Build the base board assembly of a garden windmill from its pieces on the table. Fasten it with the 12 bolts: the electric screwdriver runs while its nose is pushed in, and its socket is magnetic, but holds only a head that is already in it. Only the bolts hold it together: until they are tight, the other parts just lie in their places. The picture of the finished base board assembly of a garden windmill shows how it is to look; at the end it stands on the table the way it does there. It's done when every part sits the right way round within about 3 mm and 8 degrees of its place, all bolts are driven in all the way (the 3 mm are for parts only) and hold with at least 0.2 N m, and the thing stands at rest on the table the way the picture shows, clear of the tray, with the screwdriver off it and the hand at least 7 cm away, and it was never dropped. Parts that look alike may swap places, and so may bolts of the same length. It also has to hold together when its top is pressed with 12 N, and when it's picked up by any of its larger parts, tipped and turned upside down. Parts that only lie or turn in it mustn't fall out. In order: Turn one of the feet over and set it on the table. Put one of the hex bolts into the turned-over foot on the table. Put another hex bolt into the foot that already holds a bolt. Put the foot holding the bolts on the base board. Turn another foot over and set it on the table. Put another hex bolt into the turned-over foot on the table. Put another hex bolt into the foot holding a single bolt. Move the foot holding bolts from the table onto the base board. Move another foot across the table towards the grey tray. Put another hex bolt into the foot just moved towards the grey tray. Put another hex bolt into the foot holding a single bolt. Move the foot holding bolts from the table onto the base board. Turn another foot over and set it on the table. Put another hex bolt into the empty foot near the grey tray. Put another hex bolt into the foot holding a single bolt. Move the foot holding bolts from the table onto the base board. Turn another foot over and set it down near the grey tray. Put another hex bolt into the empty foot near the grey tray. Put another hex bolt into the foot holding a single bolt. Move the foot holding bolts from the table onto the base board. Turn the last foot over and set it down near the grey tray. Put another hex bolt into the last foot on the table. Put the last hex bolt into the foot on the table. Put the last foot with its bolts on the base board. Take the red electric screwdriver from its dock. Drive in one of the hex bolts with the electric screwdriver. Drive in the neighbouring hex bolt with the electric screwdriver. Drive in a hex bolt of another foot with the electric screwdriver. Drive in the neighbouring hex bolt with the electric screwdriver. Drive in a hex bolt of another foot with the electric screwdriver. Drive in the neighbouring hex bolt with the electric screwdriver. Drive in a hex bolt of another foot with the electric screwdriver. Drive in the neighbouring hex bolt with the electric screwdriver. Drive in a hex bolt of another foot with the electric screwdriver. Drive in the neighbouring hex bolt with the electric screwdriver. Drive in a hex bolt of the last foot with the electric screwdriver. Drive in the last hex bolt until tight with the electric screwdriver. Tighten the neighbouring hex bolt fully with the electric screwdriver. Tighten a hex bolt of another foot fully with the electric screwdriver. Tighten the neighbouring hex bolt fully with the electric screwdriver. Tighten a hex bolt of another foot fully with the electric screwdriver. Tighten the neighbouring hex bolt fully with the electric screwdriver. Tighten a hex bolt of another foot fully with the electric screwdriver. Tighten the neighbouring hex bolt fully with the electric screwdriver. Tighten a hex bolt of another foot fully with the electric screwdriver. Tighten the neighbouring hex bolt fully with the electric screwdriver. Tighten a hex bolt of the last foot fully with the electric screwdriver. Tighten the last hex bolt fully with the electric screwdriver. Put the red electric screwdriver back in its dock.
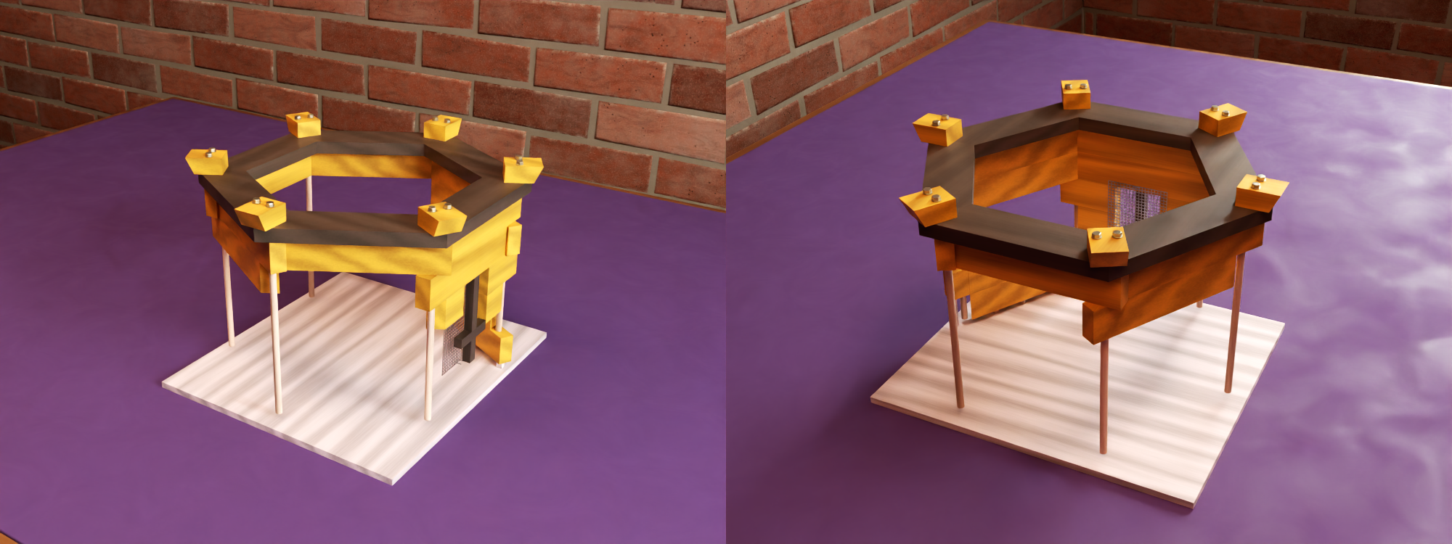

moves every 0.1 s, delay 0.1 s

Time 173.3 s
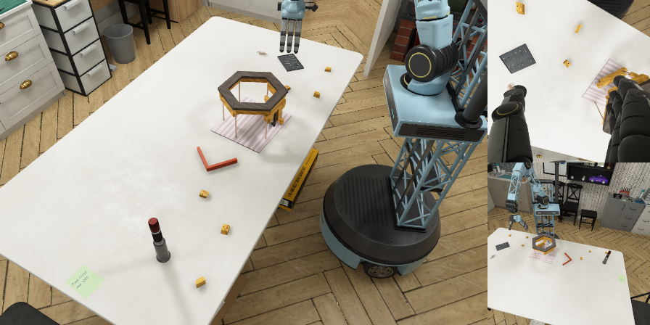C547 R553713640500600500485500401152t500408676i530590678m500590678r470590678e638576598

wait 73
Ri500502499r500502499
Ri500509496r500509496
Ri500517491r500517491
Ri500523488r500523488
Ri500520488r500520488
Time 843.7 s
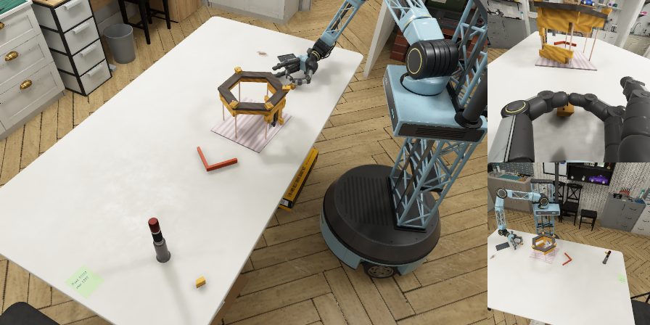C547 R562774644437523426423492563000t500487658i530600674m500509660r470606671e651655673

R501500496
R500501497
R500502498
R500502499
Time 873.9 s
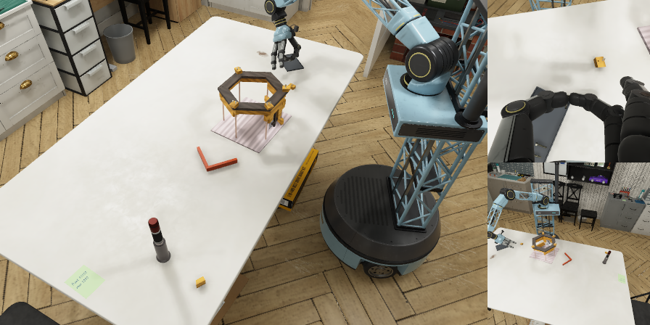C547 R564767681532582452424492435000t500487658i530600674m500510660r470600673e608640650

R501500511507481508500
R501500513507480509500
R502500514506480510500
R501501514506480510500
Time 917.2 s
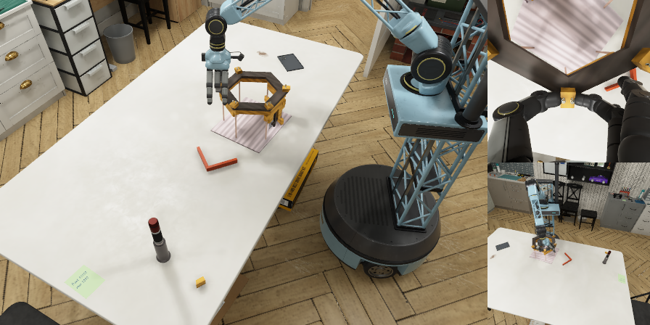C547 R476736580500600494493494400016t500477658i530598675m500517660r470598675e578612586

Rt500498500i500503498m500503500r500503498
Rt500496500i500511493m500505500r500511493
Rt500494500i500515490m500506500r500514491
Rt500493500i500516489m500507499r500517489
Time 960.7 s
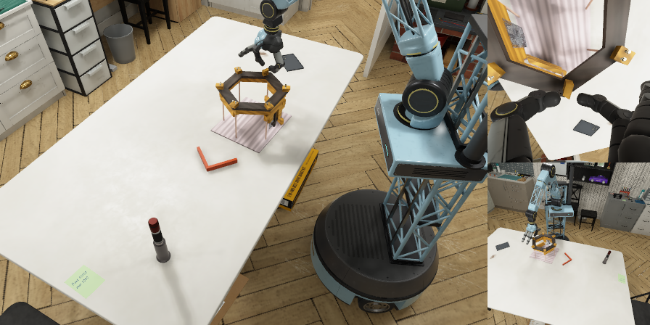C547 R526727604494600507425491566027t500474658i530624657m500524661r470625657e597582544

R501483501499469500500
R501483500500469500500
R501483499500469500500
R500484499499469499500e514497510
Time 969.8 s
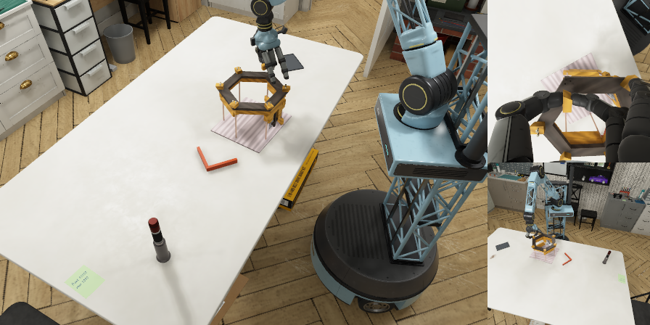C547 R526726604511599499537495407008t500481658i530611667m500512660r470611668e606590569

R496479500504528485500
R497481500503528484500
R497482500501528484500
R497483502499528484500
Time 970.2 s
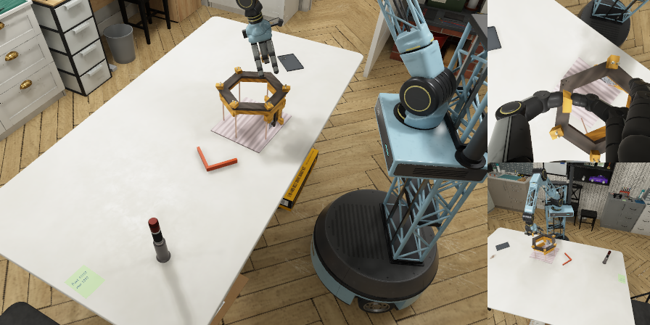C547 R526716603533594493491496400008t500481658i530611667m500512660r470611668e594594565

R497483503497528484500
R498484502495528484500
R498485502494529485500
R498485502492529485500
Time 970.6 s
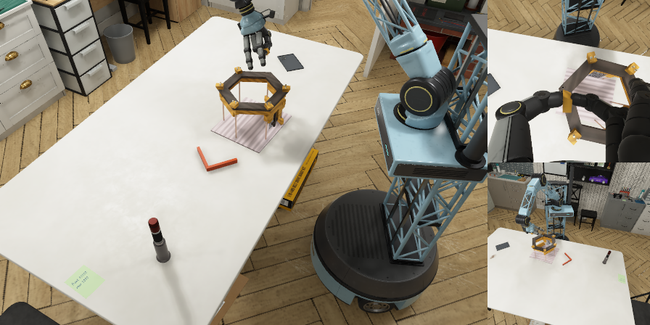C547 R525709604545585471451497413007t500481657i530611667m500512660r470611668e585603571

R499485502491528486500
R499486502489528488500
R500486502488529489500
R500489502487529490500
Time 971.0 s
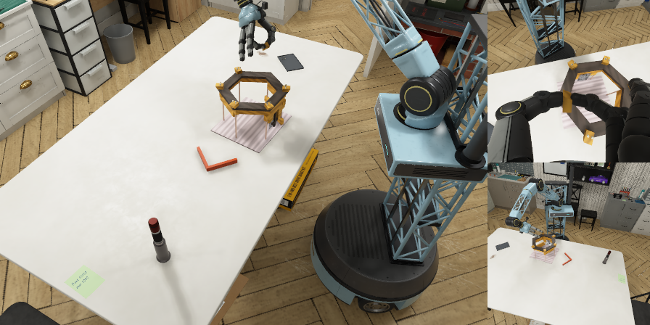C547 R524703604542573446423497436007t500481657i530611667m500512660r470611668e583610577

R499496502486529492500
R500504502485529493500
R501511502484529495500
R502517502484530497500
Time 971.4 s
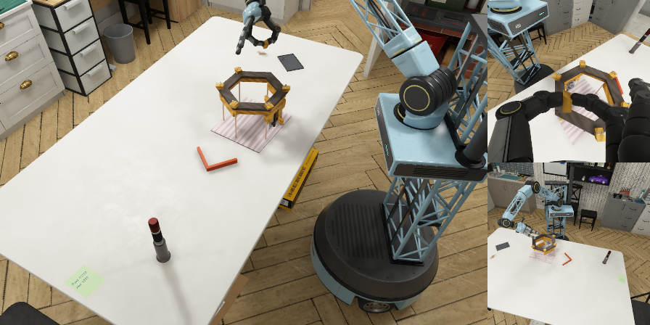C547 R523701604522556420404498472007t500481657i530611667m500512660r470611668e586617586

R503519501484530498500
R504520501484530500500
R504521501484530502500
R504521501484530503500
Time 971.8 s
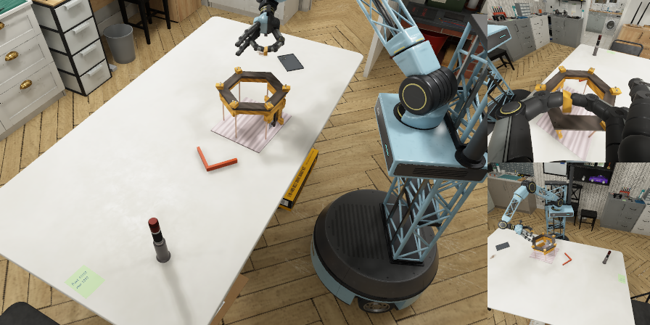C547 R523709603487536408401499514007t500481657i530611667m500512660r470611668e596619595

R504522500485530504500
R504524500486530506500
R505525499487529507500
R505526499489527507500
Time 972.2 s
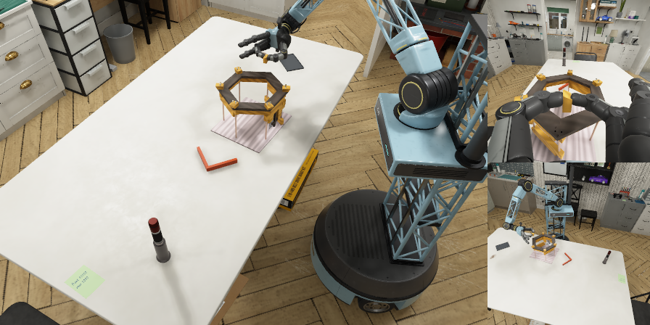C547 R524717604448514416415499553007t500481657i530611667m500512660r470611668e608620603

R503523498492522506500
R502518499495516505500
R501510499497508503500
hold
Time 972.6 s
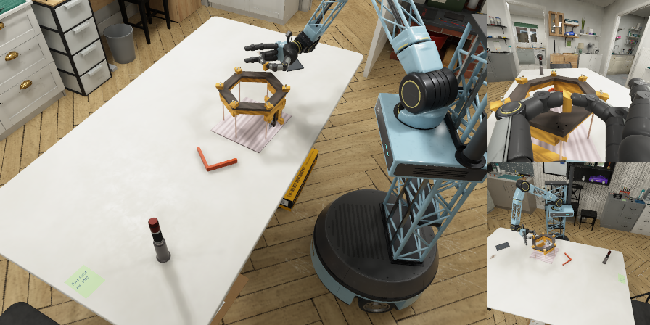C547 R524725603426501433433500574007t500481657i530611667m500512660r470611668e617624609

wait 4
R500500500
hold
hold
R500500500
hold
R500503500
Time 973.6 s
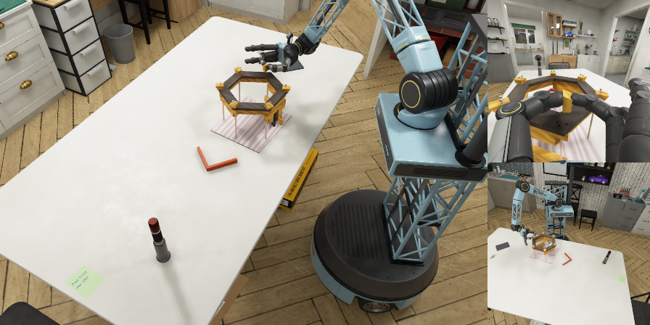C547 R524726603426500433433500574007t500481657i530611667m500512660r470611668e617625610

R499508500
R499510500500501501500
R500509499
R501507499
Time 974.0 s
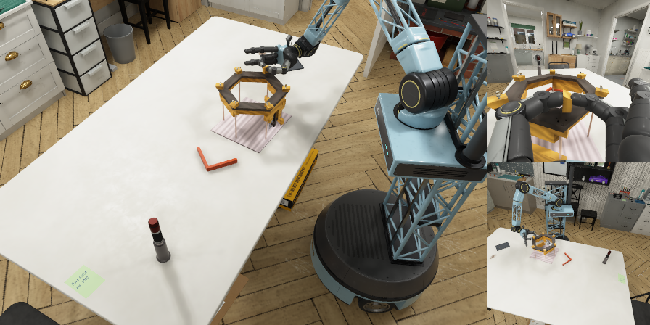C547 R524729603425499434434500575007t500481657i530611667m500512660r470611668e617627611

R500506500
R500504500
R500503500
hold
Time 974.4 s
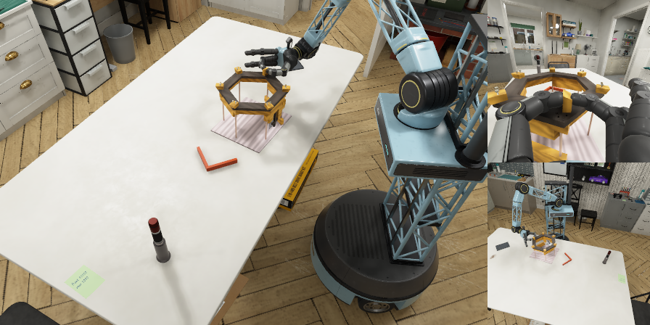C547 R524731603425499434434499575007t500481657i530611667m500512660r470611668e617629612

hold
hold
hold
hold
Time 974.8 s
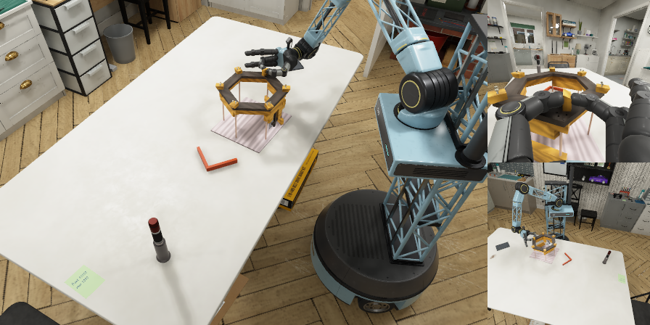C547 R524731603425500434434499575008t500481658i530611667m500512660r470611668e617630612

Ri500501499m500498499r500501499
Rt500501500m500500499r500502499
Rt500499500i500502499m500501500
Rm500502500
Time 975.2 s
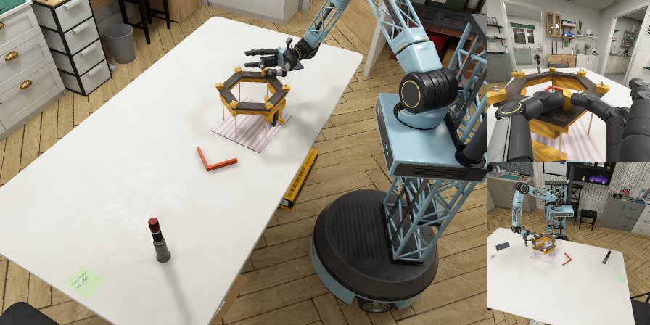C547 R524731603425500434434499575008t500481658i530612667m500512660r470612667e617630612

Rt500498500m500502500
Rt500496500i500504497m500506500r500504496
Rt500493500i500508494m500508500r500508494
Ri500509493m500508500r500509492
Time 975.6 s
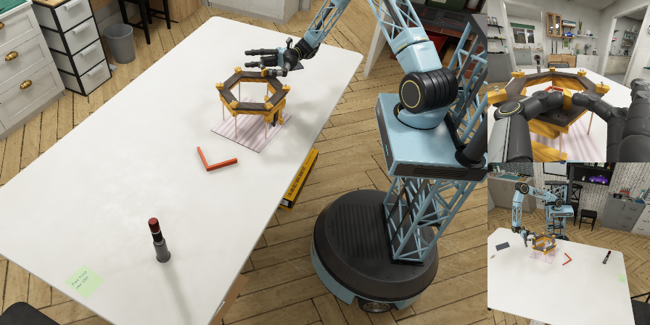C547 R524731603425500434434499575015t500478658i530615665m500516660r470614665e617630612

Rt500497500i500507494r500507494
Rr500503497
Ri500503498r500503497
Rr500503497
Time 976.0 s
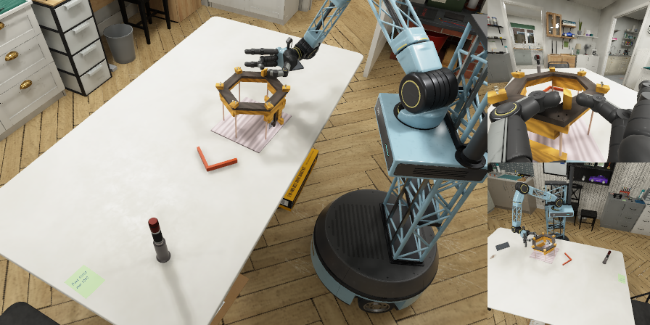C547 R524731603425499434434499575025t500474657i530623658m500523660r470619662e617630612

Ri500501499
Rr500506494
Rt500501500
Ri500503497
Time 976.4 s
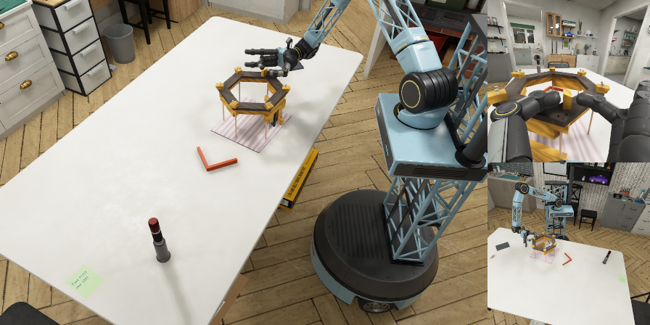C547 R524731603425499434434499575025t500474658i530622659m500523660r470618663e617630612

hold
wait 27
R500496500501498499500t500496500m500504500
R501490501503495497500t500494500m500506500
R500484501508489493500
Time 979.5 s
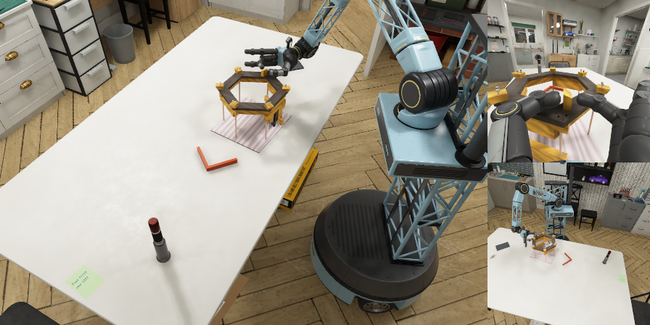C547 R524730603426501432432499574028t500474658i530622659m500524660r470619662e616629612

R498481500513483490500
R496480500517479488500
R496481500519477488500
R496481500521476489500
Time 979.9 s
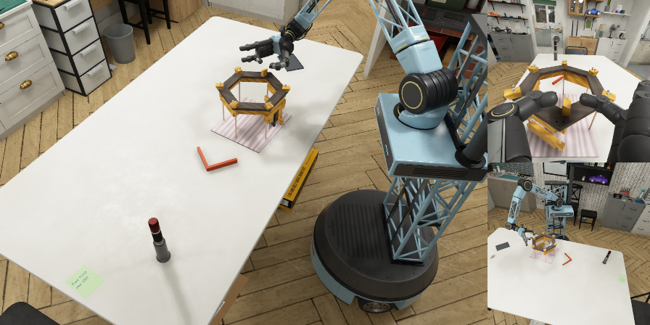C547 R524724604446525419416498555036t500469657i530622659m500529660r470619662e610619603

R496483499522476491500
R496483499523476493500
R497483498523476495500
R497484497524476497500
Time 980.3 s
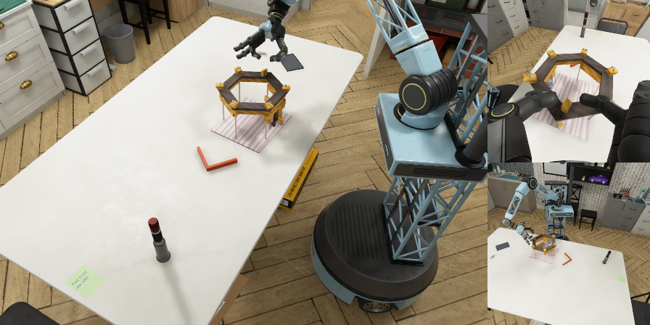C547 R524717604479555419403497524036t500469657i530622659m500529660r470619662e600611591

R498486495524476499500
R498492494524476501500
R499502495524476502500
R499509496523477504500
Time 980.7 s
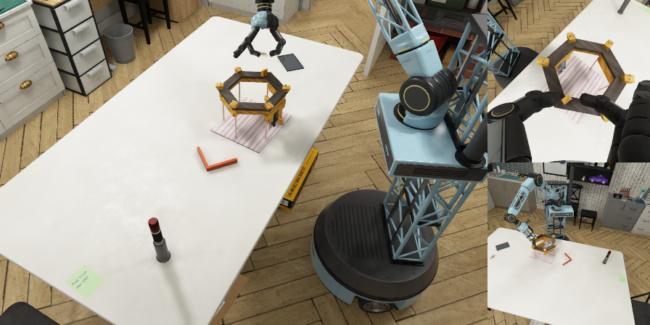C547 R524714602503579439401496489036t500469657i530622659m500529660r470619662e594602577

R500512497523477507500
R501512497522477509500
R501512496521478509500
R501512497519480510500
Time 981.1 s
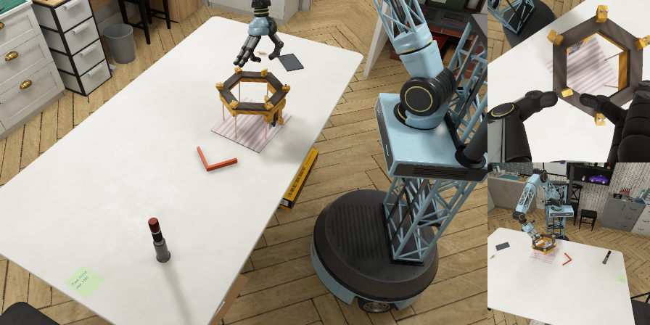C547 R524719602510594469410495457036t500469657i530622659m500529660r470619662e594593565

R501512497516482511500
R502513498514484511500
R501513498512485510500
R501510498508490507500
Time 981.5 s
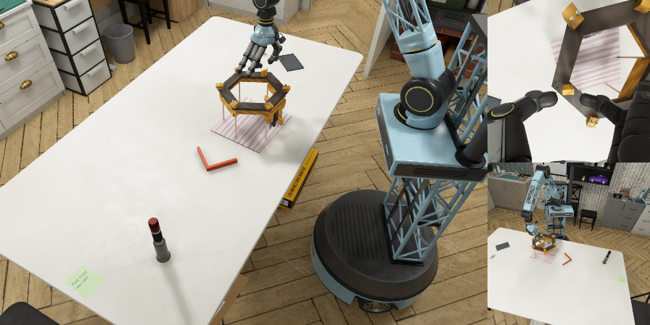C547 R524725602500600491425495435036t500469657i530622659m500529660r470619662e599586556

hold
R500501500501499501500
hold
hold
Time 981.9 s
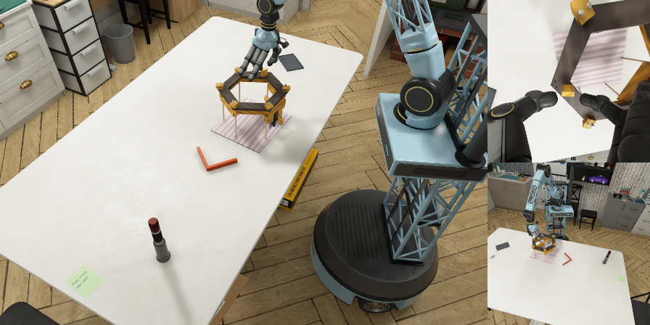C547 R524726602496600496429495429036t500469657i530622659m500529660r470619662e601584554

hold
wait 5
R500502500
R500507500
R500510500
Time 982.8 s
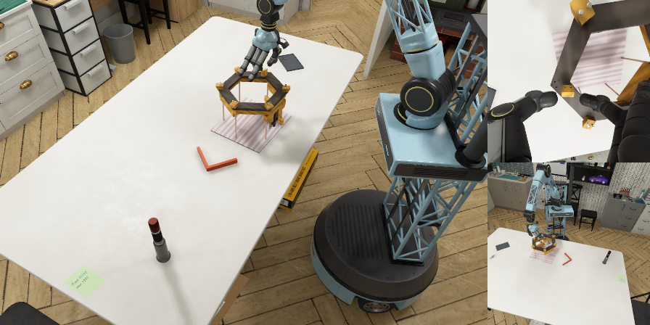C547 R524728602496600496429495430036t500469657i530622659m500529660r470619662e600584554

R500510500
R500508499
R500507499
R500506499500501500500
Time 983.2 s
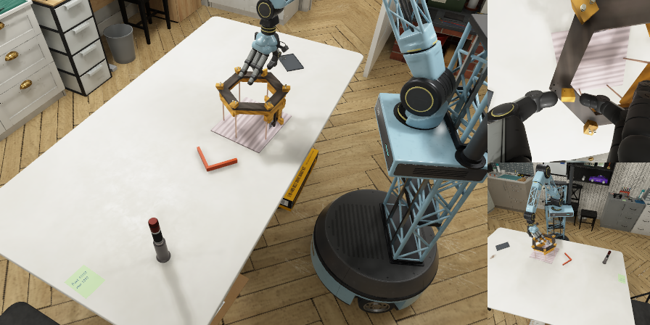C547 R524731601496600496429495430036t500469657i530622659m500529660r470619662e599586555

R500505500
R500503500
R500502500
R500502500
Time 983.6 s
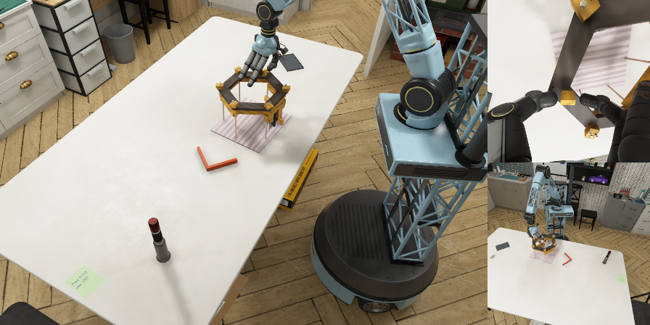C547 R524733601497600496429495430036t500469657i530622659m500529660r470619662e598586556

R500501500
hold
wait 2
Rt500504501i500502498m500498500
Rt500507501m500495500
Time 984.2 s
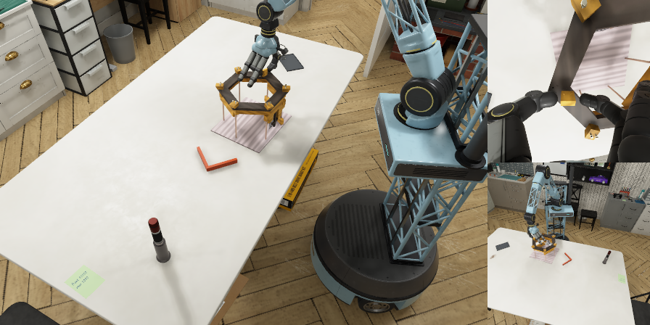C547 R524733601497600496429495430036t500469657i530622659m500529660r470619662e598587556

Rt500506500
Rt500504500i500503497m500495500
Rt500502500m500495500
Rt500502500m500495500
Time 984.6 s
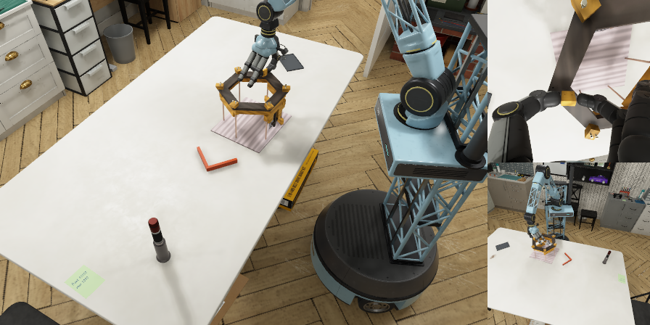C547 R524733601496600496429495430025t500475658i530621660m500523660r470619662e598587556

Rt500503500m500495500
Rt500504500m500495500
Rt500499499m500499499
Rt500501498i500502498m500496498r500504497
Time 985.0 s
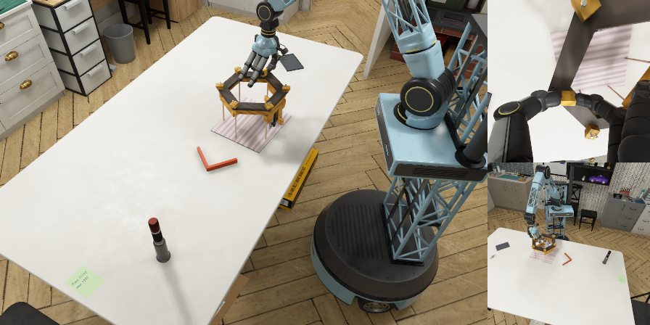C547 R524733601496600496429495430018t500477659i530621661m500518660r470619662e598586556

Rt500501499i500499500r500501499
Ri500498501r500499500
Ri500499501r500497502
Rt500502499r500494504
